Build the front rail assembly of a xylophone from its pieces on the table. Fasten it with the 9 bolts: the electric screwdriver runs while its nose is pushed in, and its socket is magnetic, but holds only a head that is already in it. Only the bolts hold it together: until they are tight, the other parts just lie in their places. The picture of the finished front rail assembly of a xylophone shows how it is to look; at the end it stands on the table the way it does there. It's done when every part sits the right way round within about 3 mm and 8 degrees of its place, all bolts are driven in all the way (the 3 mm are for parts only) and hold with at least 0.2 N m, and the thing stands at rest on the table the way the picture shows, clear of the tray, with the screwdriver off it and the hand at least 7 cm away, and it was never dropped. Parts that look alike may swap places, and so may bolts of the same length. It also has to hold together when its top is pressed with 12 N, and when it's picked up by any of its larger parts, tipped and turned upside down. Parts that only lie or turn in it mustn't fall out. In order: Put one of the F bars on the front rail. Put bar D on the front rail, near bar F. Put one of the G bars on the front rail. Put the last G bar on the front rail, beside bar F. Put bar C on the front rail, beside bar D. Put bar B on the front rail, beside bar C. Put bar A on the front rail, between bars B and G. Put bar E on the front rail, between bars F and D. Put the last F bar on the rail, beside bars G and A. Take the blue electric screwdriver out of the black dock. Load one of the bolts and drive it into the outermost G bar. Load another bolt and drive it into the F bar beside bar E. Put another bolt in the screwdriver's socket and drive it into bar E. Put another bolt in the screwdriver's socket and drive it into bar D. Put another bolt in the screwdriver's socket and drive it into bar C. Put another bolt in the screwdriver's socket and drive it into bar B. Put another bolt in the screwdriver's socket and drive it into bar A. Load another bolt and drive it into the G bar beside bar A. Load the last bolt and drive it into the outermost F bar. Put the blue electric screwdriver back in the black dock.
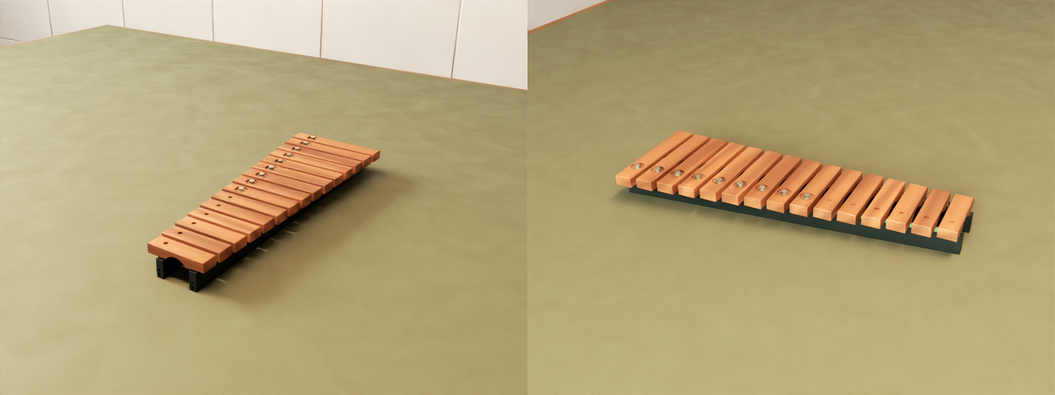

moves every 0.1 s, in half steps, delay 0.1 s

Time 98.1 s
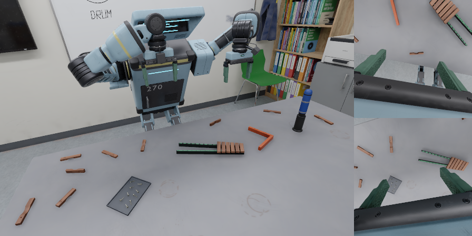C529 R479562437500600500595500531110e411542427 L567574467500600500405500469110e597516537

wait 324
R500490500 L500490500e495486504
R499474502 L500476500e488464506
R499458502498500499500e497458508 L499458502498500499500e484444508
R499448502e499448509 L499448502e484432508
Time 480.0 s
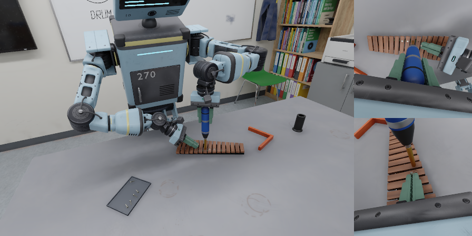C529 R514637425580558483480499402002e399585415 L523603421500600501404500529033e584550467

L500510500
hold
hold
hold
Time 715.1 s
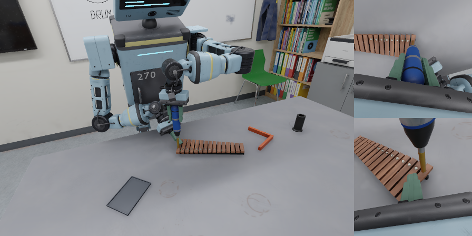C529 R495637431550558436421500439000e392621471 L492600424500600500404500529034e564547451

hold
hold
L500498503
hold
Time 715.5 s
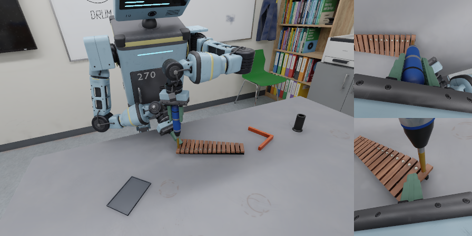C529 R495637431550558436421500439000e392621471 L492600424500600500404500529034e564548451

L499500502
L497500500
L497500498
L500500497
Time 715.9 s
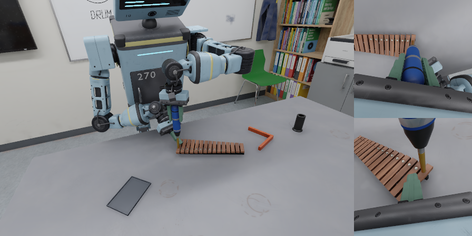C529 R495637431550558436421500439000e392621471 L492600424500600500404500529034e564548451

L502500497
L504500498
L504502501
L502502504
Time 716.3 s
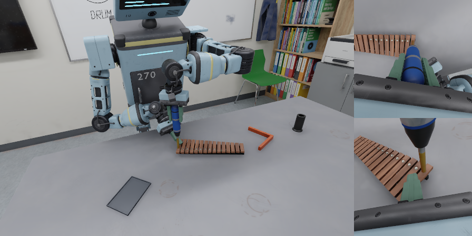C529 R495637431550558436421500439000e392621471 L492600424500600501404500529034e564548451

hold
L500502503
L499502502
hold
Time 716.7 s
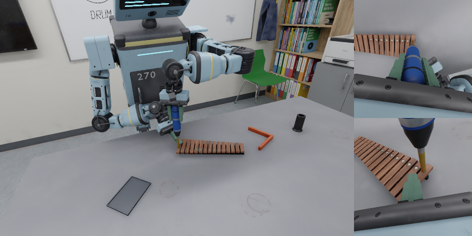C529 R495637431550558436421500439000e392621471 L492600424500600499404500529034e564548451

L500502500
hold
hold
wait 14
L500500500
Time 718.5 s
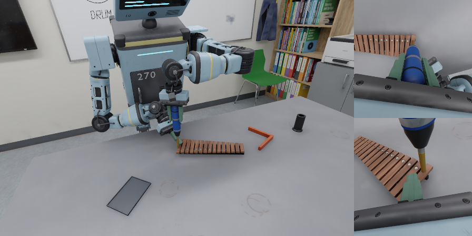C529 R495637431550558436421500439000e392621471 L492600424500600500404500529034e564548451

hold
L500498500
hold
L500496500
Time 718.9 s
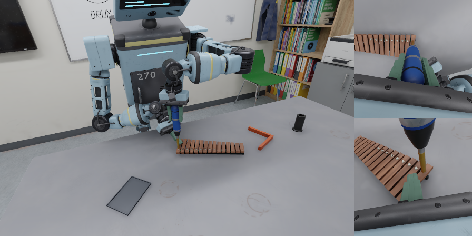C529 R495637431550558436421500439000e392621471 L492600424500600500404500529034e564548451

hold
hold
L500500500
hold
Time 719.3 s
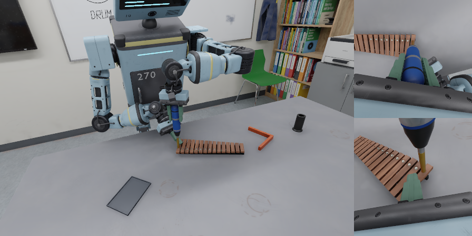C529 R495637431550558436421500439000e392621471 L492600424500600500404500529034e564548451

L499500502
L499498502
L498498499
hold
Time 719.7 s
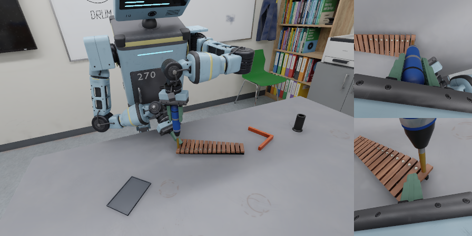C529 R495637431550558436421500439000e392621471 L492600424500600500404501529034e564548451

L502500497
hold
L504500501
L503500502
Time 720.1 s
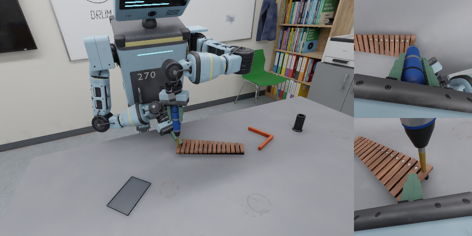C529 R495637431550558436421500439000e392621471 L492600424500600500404500529034e564548451

L502500504
L499500504
L498500503
L497500500
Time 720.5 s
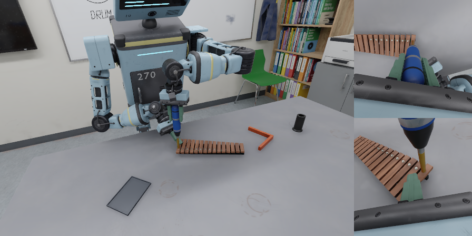C529 R495637431550558436421500439000e392621471 L492600424500600499404500529034e564548451

L497500498
L500500497
L502502497
L503502500502500501500e503494502
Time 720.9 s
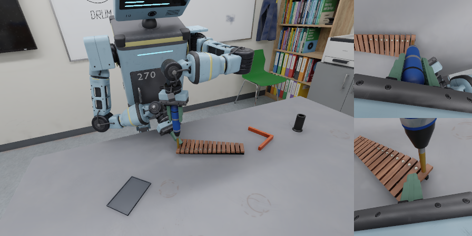C529 R495637431550558436421500439000e392621471 L492600424500600500404500529034e564548451

L502500501
L500500503
hold
hold
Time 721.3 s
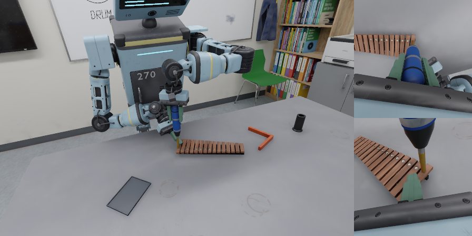C529 R495637431550558436421500439000e392621471 L492600424500600500404500529034e564547451

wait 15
L500498500
L500496500
hold
hold
hold
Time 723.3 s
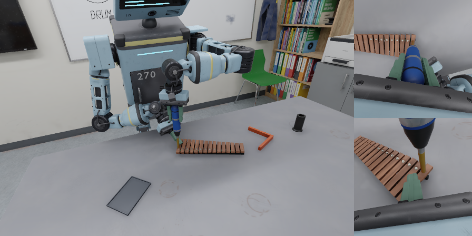C529 R495637431550558436421500439000e392621471 L492600424500600500404500529034e564547451

L502500501
hold
L500500500
L500500497
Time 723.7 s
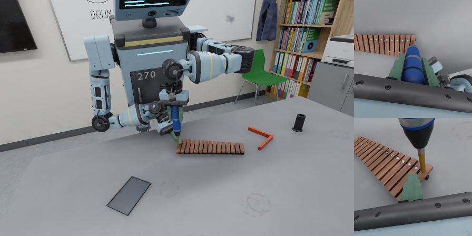C529 R495637431550558436421500439000e392621471 L492600424500600500404500529034e564547451

L501500498
hold
L502498504
hold
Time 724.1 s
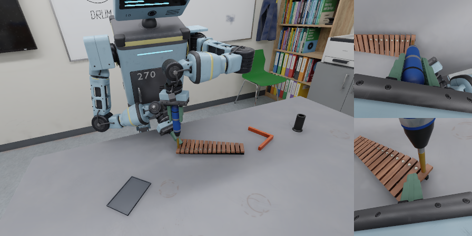C529 R495637431550558436421500439000e392621471 L492600424500600500404500529034e564547451

L499500504
L498500503
L497500500
L498500499
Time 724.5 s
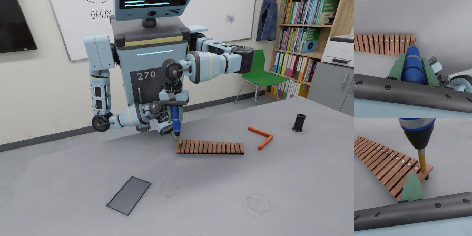C529 R495637431550558436421500439000e392621471 L492600424501600500404501529034e564547451

L500500497
L502500497
L503500500
L504502501
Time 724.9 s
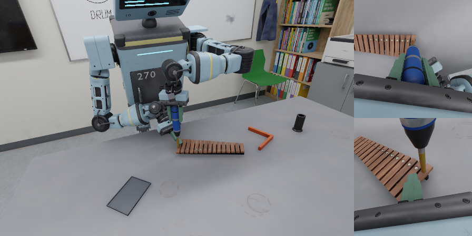C529 R495637431550558436421500439000e392621471 L492600424500600501404500529034e564547451

L503502502
L500502503
hold
hold
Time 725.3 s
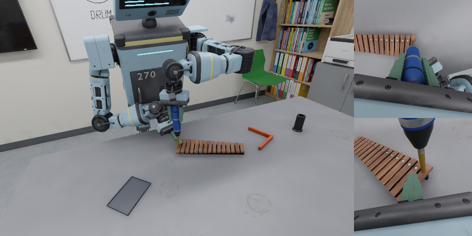C529 R495637431550558436421500439000e392621471 L492600424500600500404500529034e564547451

L500502500
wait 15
L500504500
L500508500
L500512500
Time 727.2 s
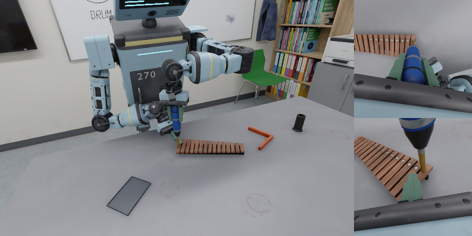C529 R495637431550558436421500439000e392621471 L492601424500600500404500529034e564547451

L500512500
L500510500
hold
L502510501
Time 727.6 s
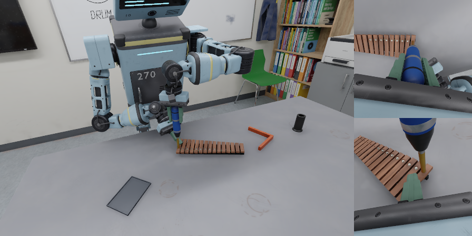C529 R495637431550558436421500439000e392621471 L492601424500600500404500529034e564548451

hold
hold
hold
L500510500
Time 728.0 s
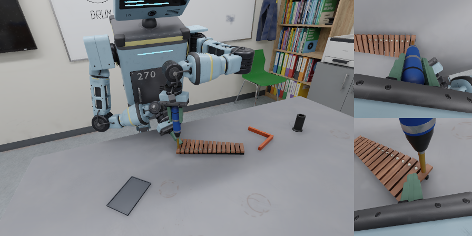C529 R495637431550558436421500439000e392621471 L492601424500600500404500529034e564548451

hold
hold
hold
L502510501
